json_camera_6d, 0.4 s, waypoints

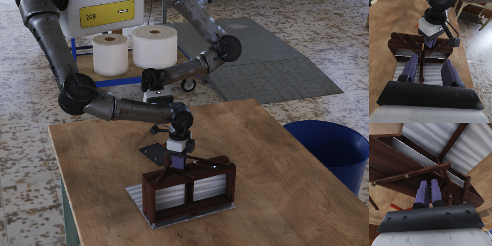R -17 133 1891, -2 89 46, 38 -42 82, 9. L -70 -25 1985, 31 73 -61, -94 14 -31, 54. Base. Camera 1174, 2 -89 -46
{"right": {"position": [-0.017, 0.133, 1.891], "rotation": [-0.925, -0.190, 0.329, 0.379, -0.422, 0.823], "gripper": 0.009}, "left": {"position": [-0.070, -0.025, 1.985], "rotation": [0.144, -0.667, -0.731, -0.941, 0.136, -0.310], "gripper": 0.054}, "base": [0.000, 0.000, 0.000]}

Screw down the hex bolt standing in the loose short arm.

{"right": {"position": [-0.018, 0.132, 1.891], "rotation": [-0.837, 0.243, -0.491, -0.547, -0.399, 0.736], "gripper": 0.010}, "left": {"position": [-0.070, -0.024, 1.986], "rotation": [0.144, -0.667, -0.731, -0.941, 0.136, -0.309], "gripper": 0.054}, "base": [0.000, 0.000, 0.000]}
